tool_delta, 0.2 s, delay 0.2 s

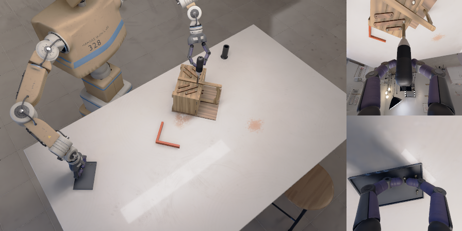R -455 1374 568, 2 100 7, 22 -7 97, 7, tips 0 -12 130, 0 12 131. L 135 1035 983, 15 81 -56, 96 2 28, 28, tips 0 22 145, 0 -23 146. Base. Camera 2135, 0 84 55, 100 0 0

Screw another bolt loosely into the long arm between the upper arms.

R501501504500500500493t500503500i500495500 L500500499500500500485t500473488i500541478 B500500500
